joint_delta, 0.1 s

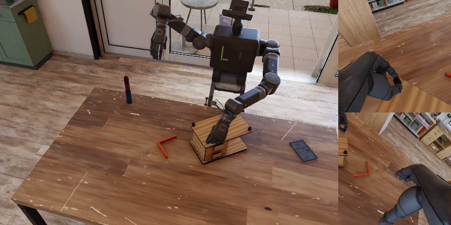R joints 16 117 21 107 113 -78 25, 369 -389 1245, 0 0 -100, 100 0 0, 96, tips 15 -12 123, 21 106 124, 4 106 125, -13 107 122, -28 104 102. L joints 87 5 -81 44 73 -49 49, 702 -41 965, -2 -42 -91, -100 1 2, 4, tips 16 -33 124, 16 -61 126, 6 -44 67, -10 -42 59, -21 -41 53. Torso joints 283. Base. Camera 1674 23 2065, -70 -20 -69, -27 96 -1

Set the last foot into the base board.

R500501501501501500501500t500500500 L488491498486488516502496t501495499i501505499m500500500r500501500l500500500 B500500500
